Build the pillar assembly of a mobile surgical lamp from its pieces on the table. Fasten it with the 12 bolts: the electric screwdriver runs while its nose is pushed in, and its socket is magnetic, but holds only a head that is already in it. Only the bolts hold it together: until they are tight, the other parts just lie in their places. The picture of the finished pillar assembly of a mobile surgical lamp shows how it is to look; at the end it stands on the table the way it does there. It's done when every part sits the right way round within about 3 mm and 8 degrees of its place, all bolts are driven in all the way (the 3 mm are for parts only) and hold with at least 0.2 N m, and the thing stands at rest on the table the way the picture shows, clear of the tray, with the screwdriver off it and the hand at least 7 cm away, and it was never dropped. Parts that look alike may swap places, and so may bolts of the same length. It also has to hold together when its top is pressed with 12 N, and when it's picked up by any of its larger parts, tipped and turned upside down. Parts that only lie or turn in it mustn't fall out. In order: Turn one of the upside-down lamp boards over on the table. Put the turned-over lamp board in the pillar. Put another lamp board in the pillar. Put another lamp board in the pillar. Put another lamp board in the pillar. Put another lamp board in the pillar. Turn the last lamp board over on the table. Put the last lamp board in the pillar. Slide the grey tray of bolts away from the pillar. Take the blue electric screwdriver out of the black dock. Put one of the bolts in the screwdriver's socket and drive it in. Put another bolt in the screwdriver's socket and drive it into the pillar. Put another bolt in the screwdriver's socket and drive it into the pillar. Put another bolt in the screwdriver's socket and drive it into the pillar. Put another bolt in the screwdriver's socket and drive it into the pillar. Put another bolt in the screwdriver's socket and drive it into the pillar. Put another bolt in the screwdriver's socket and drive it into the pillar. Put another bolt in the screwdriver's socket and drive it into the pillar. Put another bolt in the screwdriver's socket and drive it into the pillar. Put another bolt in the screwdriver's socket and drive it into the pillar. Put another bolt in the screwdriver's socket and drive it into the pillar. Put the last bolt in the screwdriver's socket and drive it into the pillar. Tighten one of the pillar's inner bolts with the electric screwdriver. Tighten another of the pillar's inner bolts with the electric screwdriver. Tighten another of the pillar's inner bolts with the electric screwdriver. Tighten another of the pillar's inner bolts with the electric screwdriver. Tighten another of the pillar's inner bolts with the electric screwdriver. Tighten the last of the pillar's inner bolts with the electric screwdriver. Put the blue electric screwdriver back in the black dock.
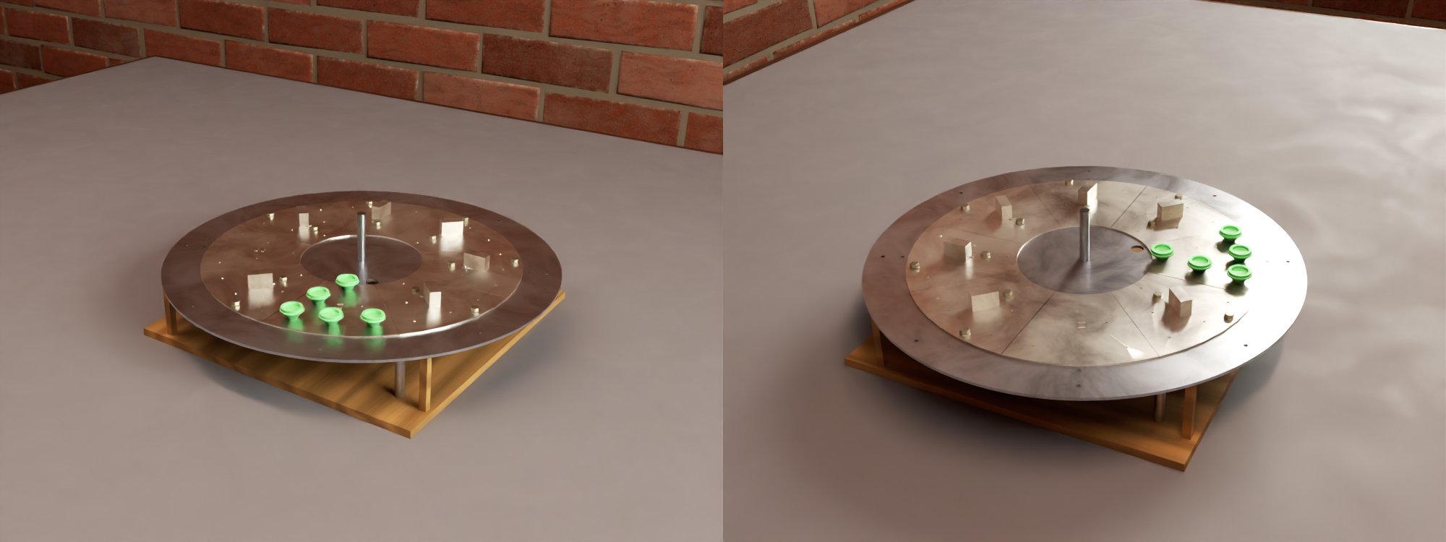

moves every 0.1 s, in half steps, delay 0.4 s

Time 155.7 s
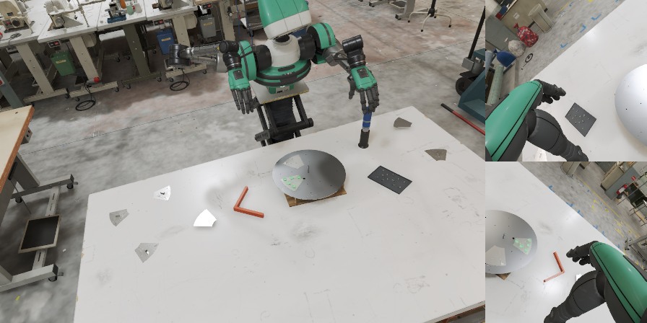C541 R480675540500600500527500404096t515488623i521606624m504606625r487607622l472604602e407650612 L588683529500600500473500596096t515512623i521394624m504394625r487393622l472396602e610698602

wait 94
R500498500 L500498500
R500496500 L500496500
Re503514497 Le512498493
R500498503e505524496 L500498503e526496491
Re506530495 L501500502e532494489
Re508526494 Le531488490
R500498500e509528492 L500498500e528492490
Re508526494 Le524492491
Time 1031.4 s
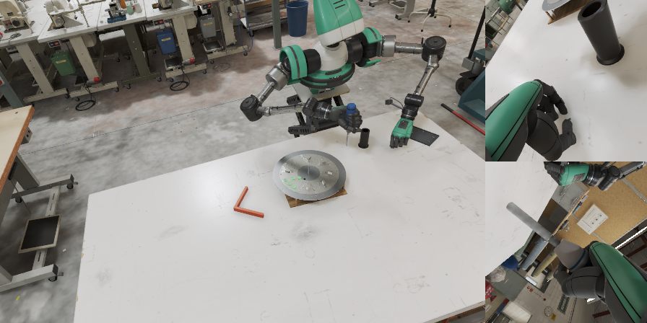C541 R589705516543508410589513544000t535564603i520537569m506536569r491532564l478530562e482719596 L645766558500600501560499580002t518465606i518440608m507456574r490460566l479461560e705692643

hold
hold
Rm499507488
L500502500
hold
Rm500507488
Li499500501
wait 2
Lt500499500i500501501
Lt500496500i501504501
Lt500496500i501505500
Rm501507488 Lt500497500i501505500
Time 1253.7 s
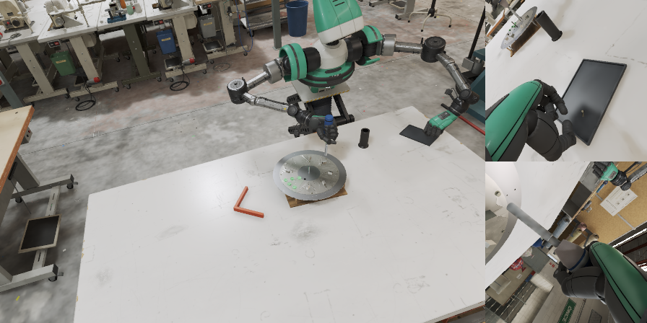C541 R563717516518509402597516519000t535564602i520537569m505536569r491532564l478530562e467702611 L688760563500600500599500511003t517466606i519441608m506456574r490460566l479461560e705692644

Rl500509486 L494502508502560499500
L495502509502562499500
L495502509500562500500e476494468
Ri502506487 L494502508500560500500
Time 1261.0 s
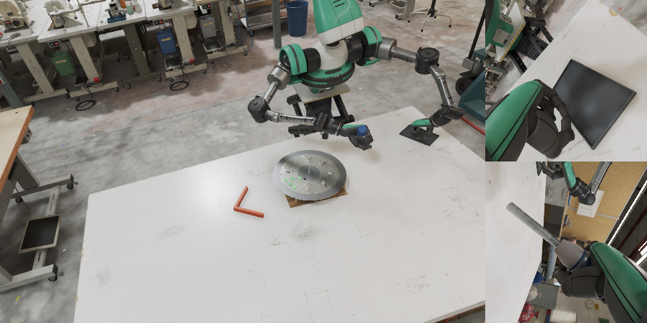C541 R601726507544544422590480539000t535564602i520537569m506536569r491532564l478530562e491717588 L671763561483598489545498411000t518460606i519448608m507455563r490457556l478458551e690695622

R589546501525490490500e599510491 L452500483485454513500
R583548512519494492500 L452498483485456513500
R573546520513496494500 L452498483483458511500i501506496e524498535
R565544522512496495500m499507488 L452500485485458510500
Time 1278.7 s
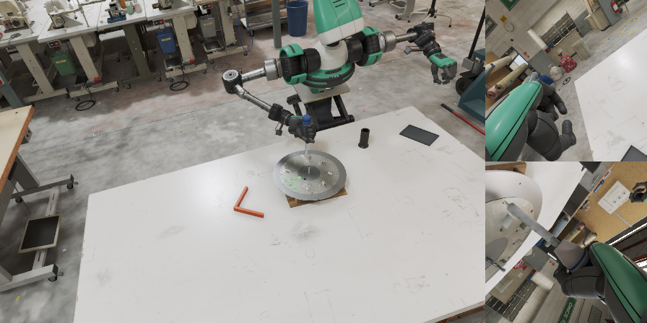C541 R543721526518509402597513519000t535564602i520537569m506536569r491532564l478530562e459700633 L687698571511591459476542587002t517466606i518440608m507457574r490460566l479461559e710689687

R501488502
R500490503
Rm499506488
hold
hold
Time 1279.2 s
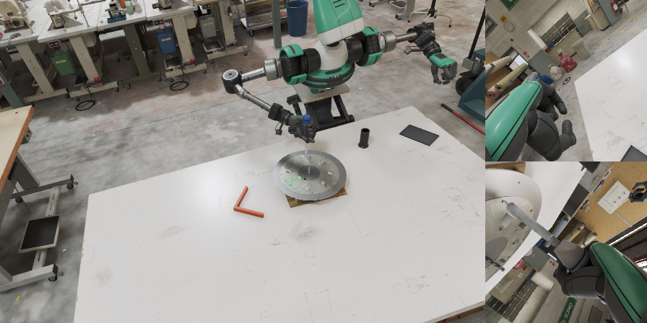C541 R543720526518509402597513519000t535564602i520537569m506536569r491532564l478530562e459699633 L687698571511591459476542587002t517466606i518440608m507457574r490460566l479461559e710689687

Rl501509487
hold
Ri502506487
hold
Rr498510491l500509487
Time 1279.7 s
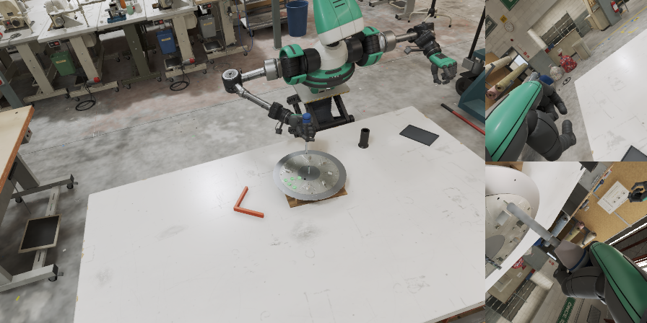C541 R543719526518509402597513519000t535564602i520537569m505536569r491532564l478530562e459699634 L687698571511591459476542587002t517466606i518440608m507457574r490460566l479461559e710689687

hold
Ri501506487m500507488
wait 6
R500502500r499510492
R499504498
R499504498i500506487
R499504498
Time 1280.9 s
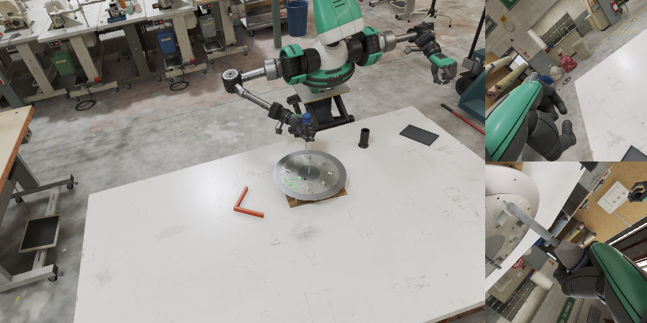C541 R543719526518508402597513519000t535564602i520537569m505536569r491531564l478530562e459699634 L687698571511591459476542587002t517466606i518440608m507457574r490460566l479461559e710689687

R498504501
R497504503m501507488
hold
R499500498
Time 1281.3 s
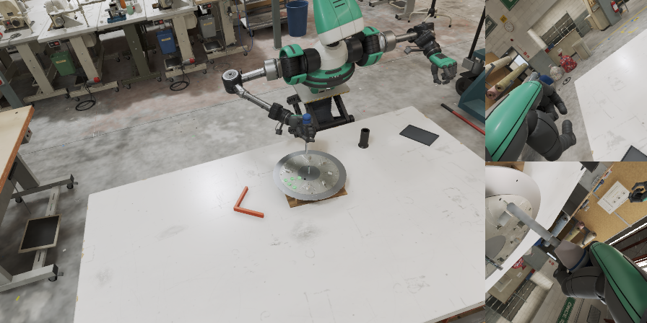C541 R543719526518508402597513519000t535564602i520537569m505536569r491532564l478530562e459700633 L687698571511591459476542587002t517466606i518440608m507457574r490460566l479461559e710689687

R500502497
R502502499
Ri501506487
R500500503m500507488
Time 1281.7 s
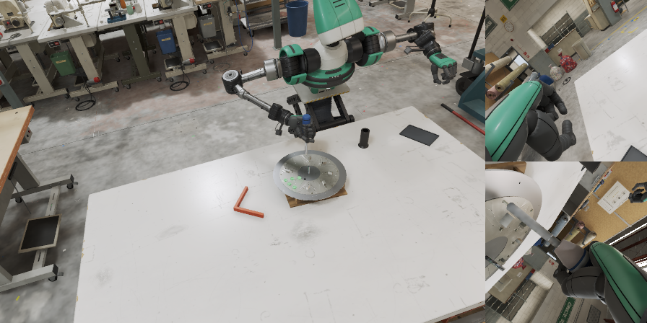C541 R542720526518508402597513519000t535564602i520537569m506536569r491532564l478530562e459700634 L687698571511591459476542587002t517466606i518440608m507457574r490460566l479461559e710689687

Rr499510491
R500502500
hold
Rm499507488
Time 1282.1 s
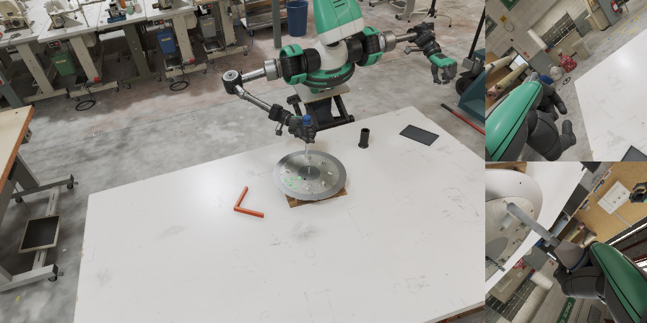C541 R543721526518508402597513519000t535564602i520537569m506536569r491532564l478530562e460700633 L687698571511591459476542587002t517466606i518440608m507457574r490460566l479461559e710689687

hold
hold
hold
hold
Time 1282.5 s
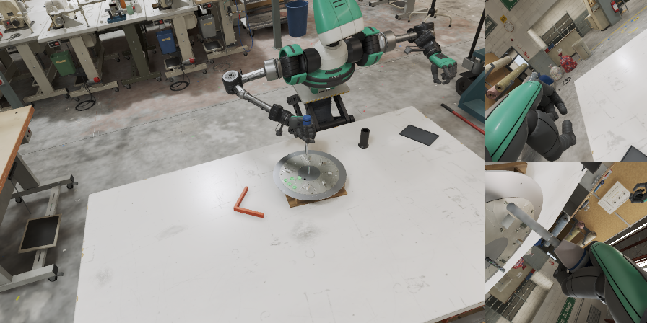C541 R543721526518508402597513519000t535564602i520537569m506536569r491531564l478530562e460701633 L687698571511591459476542587002t517466606i518440608m507457574r490460566l479461559e710689687

hold
R498500501
hold
R498500501
Rm500507488
R498502501
R500504500
hold
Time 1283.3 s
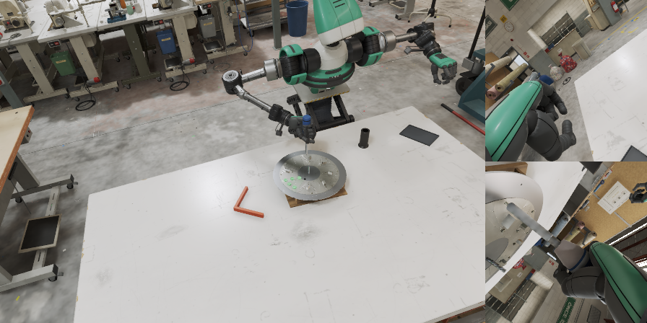C541 R543721526518508402597513519000t535564602i520537569m505536569r491531564l478530562e460701634 L687698571511591459476542587002t517466606i518440608m507457574r490460566l479461559e710689687

hold
hold
hold
hold
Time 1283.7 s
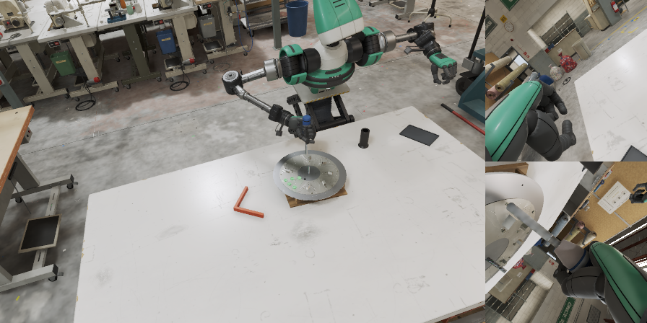C541 R543721526518508402597513519000t535564602i520537569m505536569r491531564l478530562e460701633 L687698571511591459476542587002t517466606i518440608m507457574r490460566l479461559e710689687

hold
Rm501507488
Rl500509487
R500498500
R500496500
Ri502506487
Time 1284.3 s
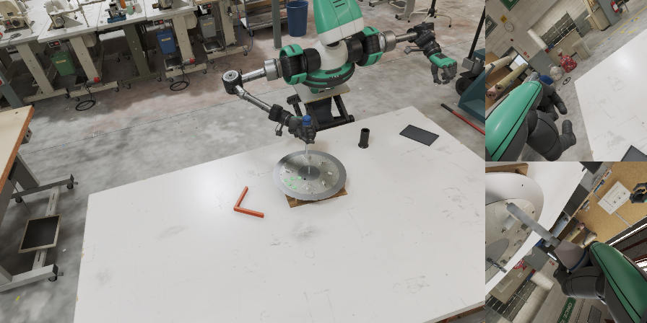C541 R543721526518509402597513519000t535564602i520537569m506536569r491531564l478530562e460701633 L687698571511591459476542587002t517466606i518440608m507457574r490460566l479461559e710689687

R498496501
Rm500507488
R498500501
Ri501506487
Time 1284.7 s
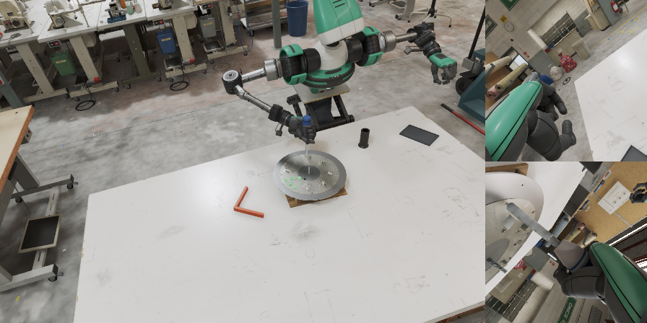C541 R543721526518509402597513519000t535564602i520537569m506536569r491531564l478530562e460701633 L687698571511591459476542587002t517466606i518440608m507457574r490460566l479461559e710689687

R499502498r499510492
Rm499507488
hold
hold
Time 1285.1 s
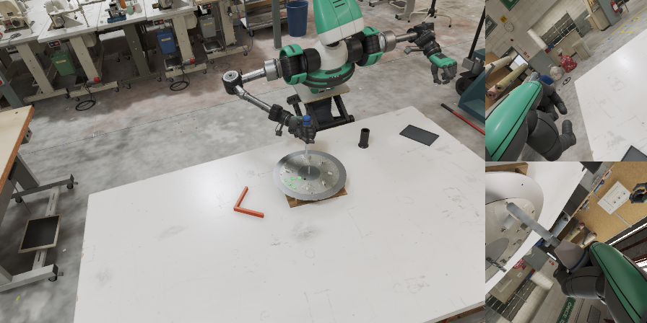C541 R543721526518508402597513519000t535564602i520537569m506536569r491531564l478530562e460701634 L687698571511591459476542587002t517466606i518440608m507457574r490460566l479461559e710689687

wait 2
Ri500506487
hold
R500502500
R500506500
R500510500
R500512500
R500512500m500507488
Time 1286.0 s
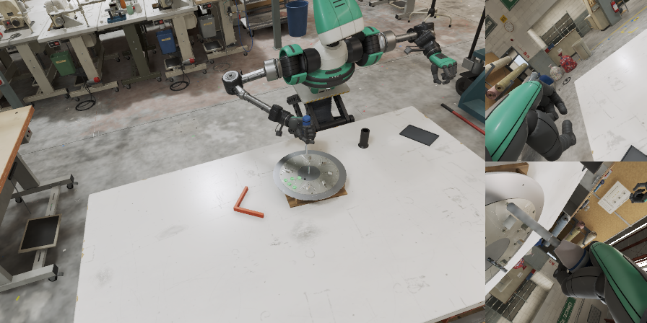C541 R543721525518509402597513519000t535564602i520537569m505536569r491532564l478530562e460701633 L687698571511591459476542587002t517466606i518440608m507457574r490460566l479461559e710689687

R500510500
Ri501506487
R500508500e502526506
hold
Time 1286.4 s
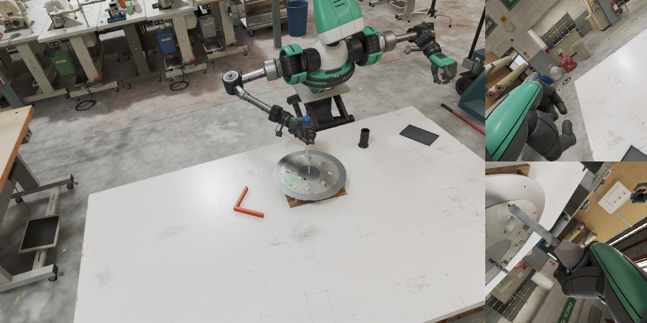C541 R543722525518509402597513519000t535564602i520537569m505536569r491532564l478530562e460701633 L687698571511591459476542587002t517466606i518440608m507457574r490460566l479461559e710689687

Rm501507488
R500508503
R500508503
hold
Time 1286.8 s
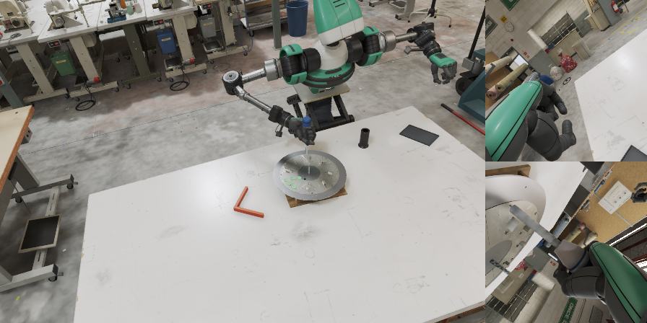C541 R543723525518510402597513519000t535564602i520537569m505536569r491532564l478530562e460702633 L687698571511591459476542587002t517466606i518440608m507457574r490460566l479461559e710689687

hold
hold
R500508503
hold
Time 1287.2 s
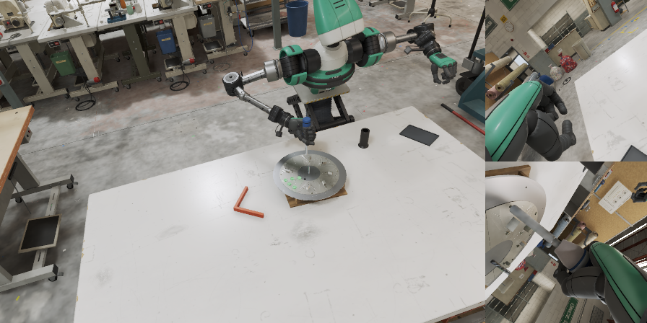C541 R543723525518511402597513519000t535564602i520537569m506536569r491532564l478530562e460703633 L687698571511591459476542587002t517466606i518440608m507457574r490460566l479461559e710690687

R501508502i502506487
Rm500507488
R500510503
hold
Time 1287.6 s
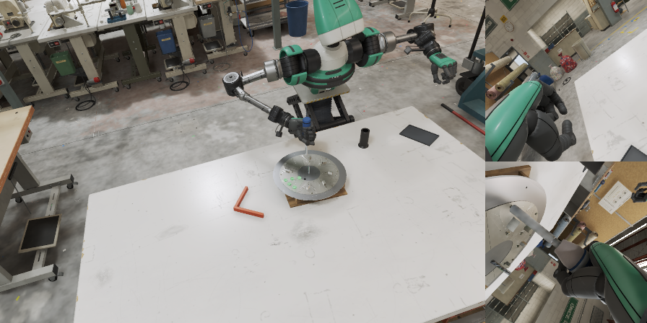C541 R543723525518511402597513519000t535564602i520537569m506536569r491532564l478530562e460703633 L687698571511591459476542587002t517466606i518440608m507457574r490460566l479461559e710690687

hold
hold
Ri501506487
hold
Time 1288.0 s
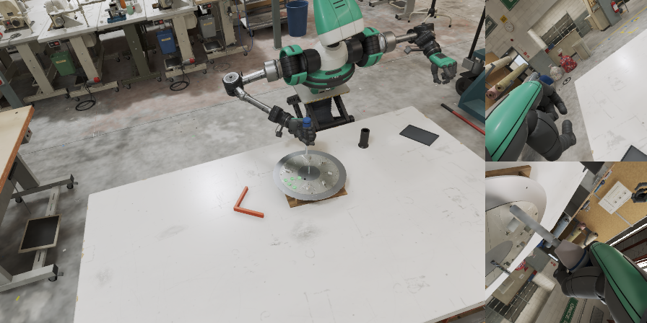C541 R543723525518511402597513519000t535564602i520537569m506536569r491532564l478530562e460703633 L687698571511591459476542587002t517466606i518440608m507457574r490460566l479461559e710690687

R500510503r498510491
Rm499507488
hold
Rr499510491
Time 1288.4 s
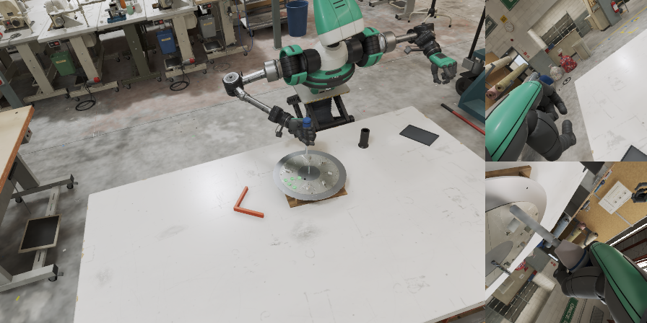C541 R543723525518511402597513519000t535564602i520537569m506536569r491532564l478530562e460703633 L687698571511591459476542587002t517466606i518440608m507457574r490460566l479461559e710690687

hold
Rl501509487
Rm500507488
hold
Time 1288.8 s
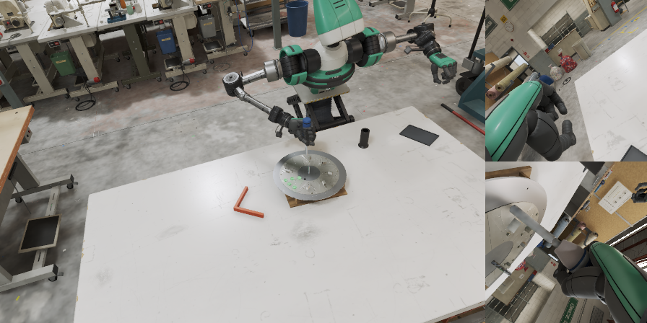C541 R543724525518511402597513519000t535564602i520537569m505536569r490531564l478530562e460703633 L687698571511591459476542587002t517466606i518440608m507457574r490460566l479461559e710690687

hold
hold
Rm501507488
hold
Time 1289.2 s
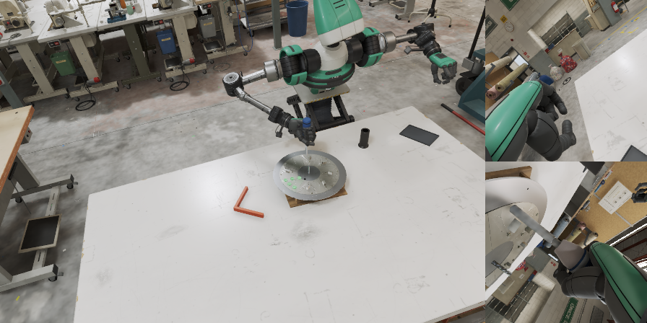C541 R543724525518511402597513519000t535564602i520537569m505536569r491531564l478530562e460704633 L687698571511591459476542587002t517466606i518440608m507457574r490460566l479461559e710690687

Ri500506487
hold
hold
Rr500510492
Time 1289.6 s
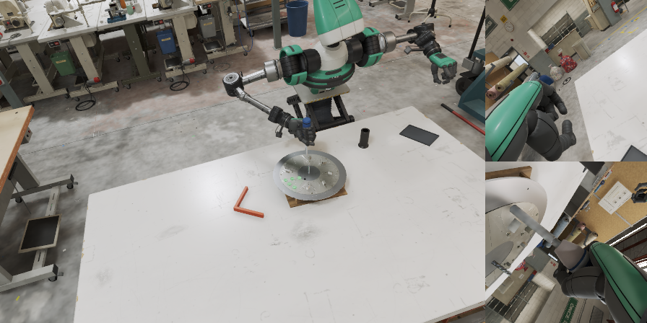C541 R543724525518510402597513520000t535564602i520537569m505536569r491531564l479530562e460704633 L687698571511591459476542587002t517466606i518440608m507457574r490460566l479461559e710690687

Re505528512
hold
Ri501506487e507542512
R500508503496500501500m500507488
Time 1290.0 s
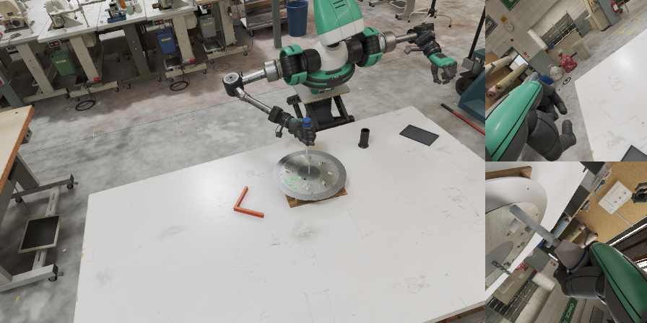C541 R543724525518510402597513519000t535564602i520537569m506536569r491531564l479530562e460704633 L687698571511591459476542587002t517466606i518440608m507457574r490460566l479461559e710690687

R505504503495500509500r499510491l500509487e501508502
R516498507494500518500
R523494509494498521500
R533498512493496526500
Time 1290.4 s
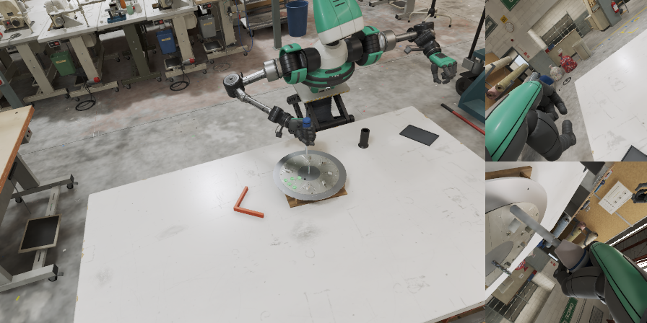C541 R542724525518510402597513519000t535564602i520537569m506536569r491532564l479530562e461708634 L687698572511591459476542587002t517466606i518440608m507457574r490460566l479461559e710689687

R535502510494498531500e503480469
R528502508495500525500
R515500506497502515500r498510491
R507496505m499506488
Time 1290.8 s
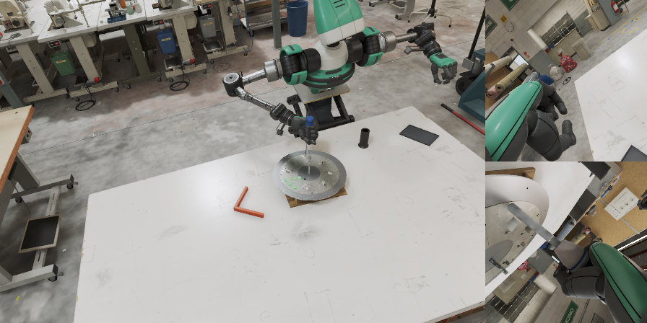C541 R545723526517509402596522519000t535564602i520537569m506536569r491532564l478530562e460703632 L688698571511591459475542587002t517466606i518440608m507457574r490460566l479461559e710689687

R503492503i501506487e500488497
R491484502504498492500
R479478499506498479500
R473480499510500474500
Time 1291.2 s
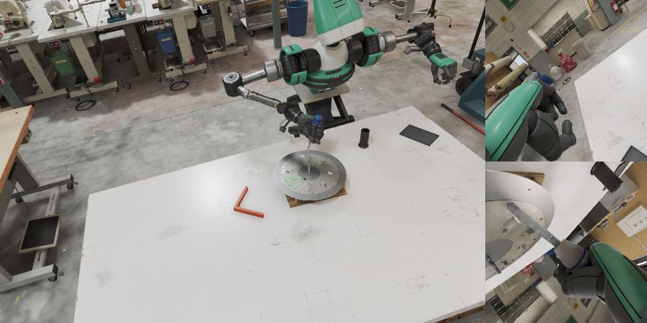C541 R550723527516508402590539518000t535564602i520537569m506536569r491532564l478530562e461700627 L687698571511591459476542587002t517466606i518440608m507457574r490460566l479461559e710689687

R472478495508502475500
R474478493506502479500
R482484497504500486500m500507488e499514514
hold
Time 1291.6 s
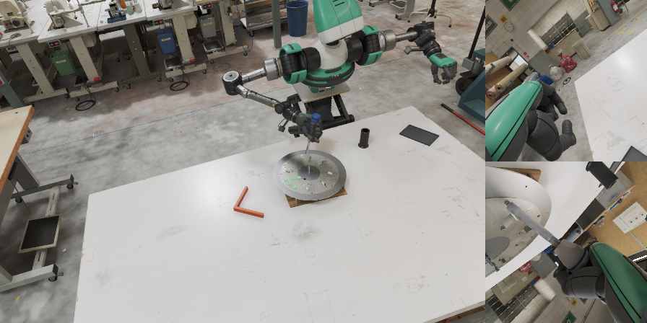C541 R548720527518508402594529519000t535564602i520537569m505536569r491531564l478530562e460699631 L687698571511591459476542587002t517466606i518440608m507457574r490460566l479461559e710688688

hold
hold
Rr499510492
hold
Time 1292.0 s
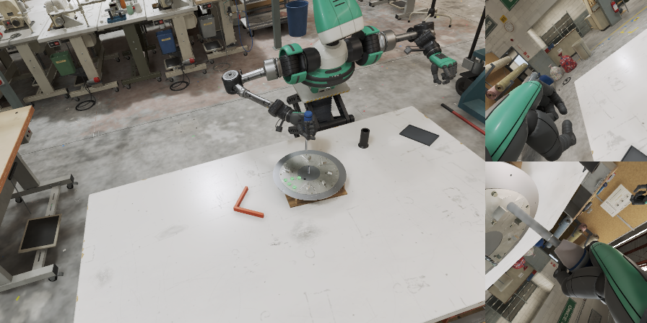C541 R543716526518508402597516519000t535564602i520537569m505536568r491531564l478530562e460700634 L687698571511591459476542587002t517466606i518440608m507457574r490460566l479461559e710689688

hold
hold
Rm501507488
hold
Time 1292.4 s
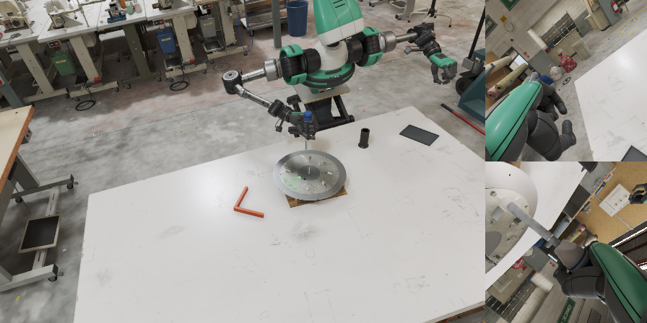C541 R543716526518509402597516519000t535564602i520537569m505536568r491532564l478530562e460701634 L687698571511591459476542587002t517466606i518440608m507457574r490460566l479461559e710689687

hold
hold
hold
Rm500507488
Rr499510491
hold
hold
hold
hold
Rm499507488
hold
hold
hold
hold
hold
Rm500507488
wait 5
R497498500
R491488492500500497500
R482476481501500494500
R468478459502500496500
R456490438
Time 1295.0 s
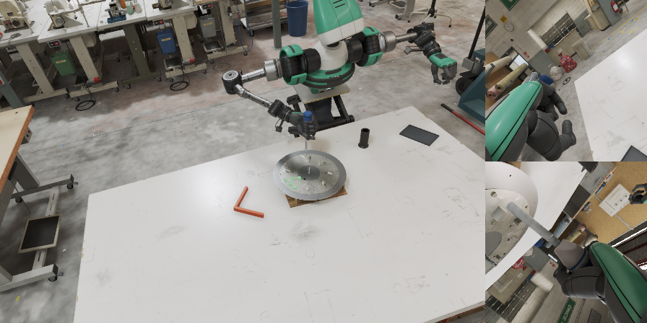C541 R543717526518509402597516519000t535564602i520537569m505536568r491532564l478530562e460701634 L687698571511591459476542587002t517466606i518440608m507457574r490460566l479461559e710689687

R448498424502500499500
R444502419e509484454
R448506424m501507488e509464451
R459506441
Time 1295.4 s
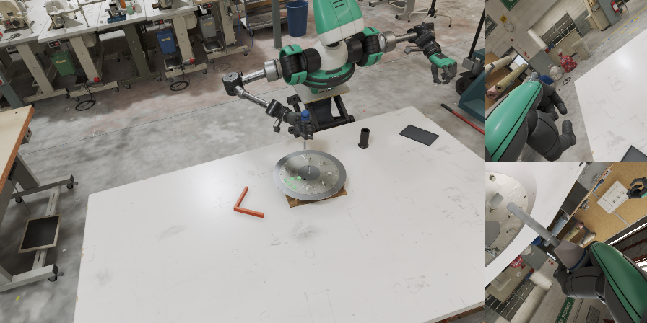C541 R540713522518508402597513519000t535564602i520537569m505536568r491532564l478530562e460703633 L687698571511591459476542587002t517466606i518440608m507457574r490460566l479461559e710689687

R476504468
hold
hold
hold
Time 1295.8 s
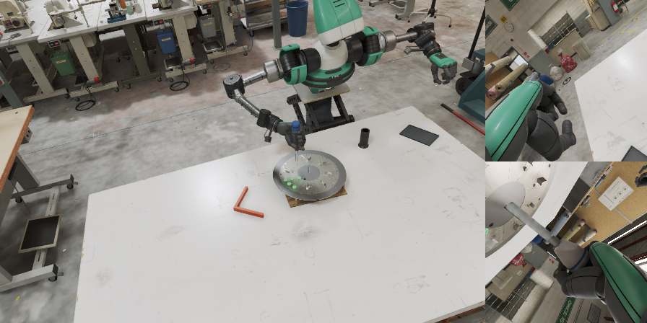C541 R527714503519508402597513519000t535564602i520537569m506536568r491532564l478530562e462698621 L687698571511591459476542587002t517466606i518440608m507457574r490460566l479461559e710688688

Rm500507488
hold
hold
hold
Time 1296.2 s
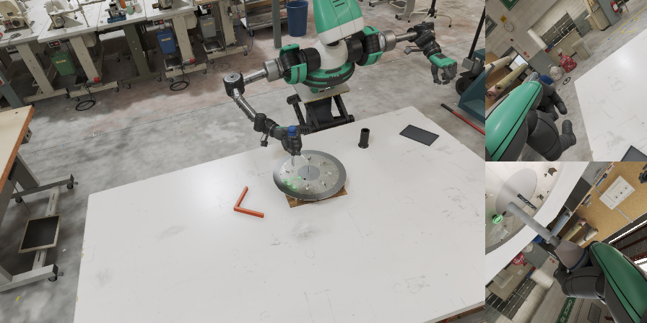C541 R525715501518508402597513519000t535564602i520537569m506536568r491532564l478530562e462697620 L687698571511591459476542587002t517466606i518440608m507457574r490460566l479461559e710689688

Rm499507489
hold
hold
Rr498510492
hold
hold
hold
Rm500507488
hold
hold
Rr499510491
hold
hold
hold
hold
Rm501507488
hold
hold
hold
hold
hold
Rm500507488
hold
hold
hold
hold
hold
Rm499507488
hold
hold
hold
hold
hold
hold
hold
Rm500507488
hold
hold
hold
hold
Rr499510492
hold
Rm501507489
hold
hold
Rr499510491
hold
Rm500507488
hold
hold
hold
hold
Rm499507488
hold
hold
hold
hold
hold
hold
hold
hold
Rm500507488
hold
hold
hold
hold
Rl499509487
Rl500509487
hold
hold
Rm501507489
hold
hold
hold
hold
Rm500507488r498510491
hold
hold
hold
hold
Rm499507488
hold
hold
hold
Rl500509486
hold
Rr499510492
hold
hold
Rm500507488
hold
hold
hold
hold
hold
hold
Rm501507489
Rl501509487
Rr499510491
hold
hold
Rm500507488
hold
hold
hold
Rl500509487
Rm499507488
hold
hold
hold
hold
hold
hold
hold
hold
hold
Rm500507489
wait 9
Rm501507488
hold
hold
hold
hold
Rm500507488
Rl499509487
hold
hold
Rm499507488r498510492l500509487
hold
hold
hold
hold
hold
hold
Rr499510491
Rm500507488
hold
hold
hold
Ri501507488l501509487
hold
hold
hold
hold
hold
Rm501507488
hold
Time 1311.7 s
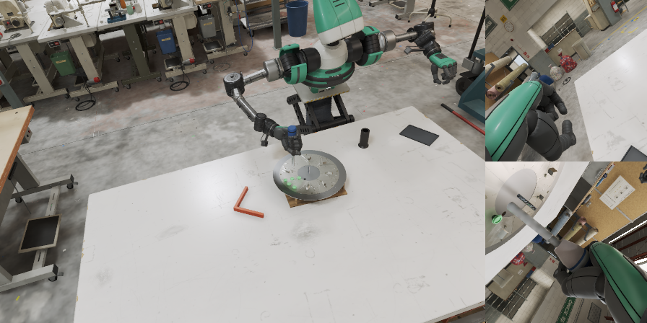C541 R525715501518508402597513519000t535564602i520537569m505536569r491532564l479530562e462697620 L687698571511591459476542587002t517466606i518440608m507457574r490460566l479461559e710689688

hold
hold
Rl500509487
Rr499510492
Rm500507488
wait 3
Rm499507488
Ri501506487
hold
hold
R500488500r499510491
R501466502
R513454500
R532456494
R551466489501500502500
R567482486e515466462
R575492484m500507489e520472455
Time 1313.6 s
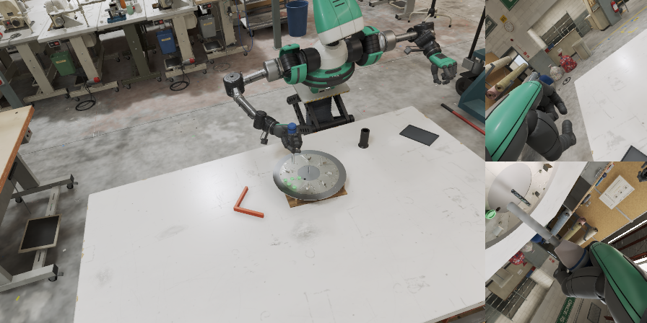C541 R526709501518508402597513519000t535564602i520537569m505536569r491532564l479530562e462696620 L687698571511591459476542587002t517466606i518440608m507457574r490460566l479461559e710689688

R578500482 Le500500500
R576496482e529480450
R574496486 Le500490503
R563508485e528498456
